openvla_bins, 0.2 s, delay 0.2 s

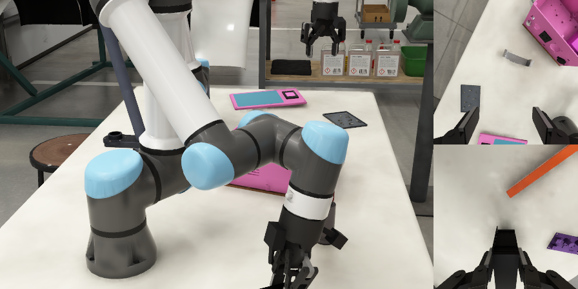R 115 250 1002, -22 93 29, 35 35 -87, 34. L 319 -281 1735, 0 94 35, -93 12 -33, 78. Camera 690, -2 -92 -38

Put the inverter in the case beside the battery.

140 94 132 120 116 115 62 133 132 94 109 129 145 234
